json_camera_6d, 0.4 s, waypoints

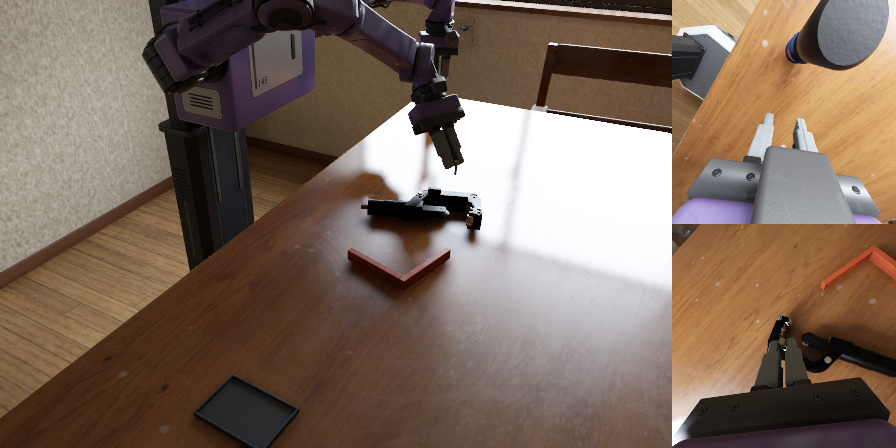R 231 -125 1118, 33 94 -6, -92 31 -23, 11. L 254 -365 1452, 2 84 54, 100 -2 -1, 30. Camera 600, -1 -85 -53
{"right": {"position": [0.231, -0.125, 1.118], "rotation": [0.202, -0.130, -0.971, -0.921, 0.312, -0.233], "gripper": 0.011}, "left": {"position": [0.254, -0.365, 1.452], "rotation": [-0.001, -0.535, 0.845, 1.000, -0.017, -0.010], "gripper": 0.030}}

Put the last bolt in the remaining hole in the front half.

{"right": {"position": [0.254, -0.120, 1.163], "rotation": [0.364, -0.194, -0.911, -0.867, 0.287, -0.408], "gripper": 0.008}, "left": {"position": [0.254, -0.365, 1.452], "rotation": [-0.001, -0.535, 0.845, 1.000, -0.018, -0.010], "gripper": 0.030}}
